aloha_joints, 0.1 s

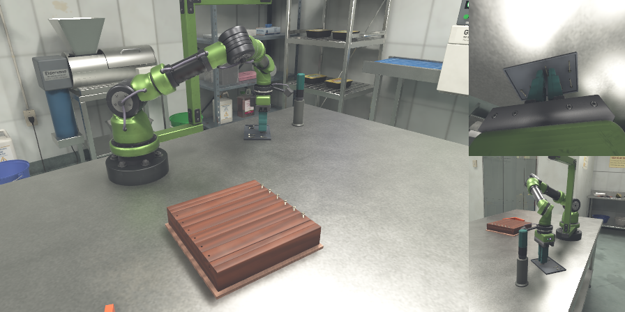R joints -48 64 68 90 -86 83 -122, 5 477 28, 0 0 -100, 72 -69 0, 11. Camera 847 -312 432, -72 56 -41, 62 78 -2
[-0.845, 1.124, 1.179, 1.570, -1.506, 1.444, -2.123, 0.12]

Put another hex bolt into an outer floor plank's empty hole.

[-0.850, 1.141, 1.164, 1.557, -1.513, 1.429, -2.126, 0.12]
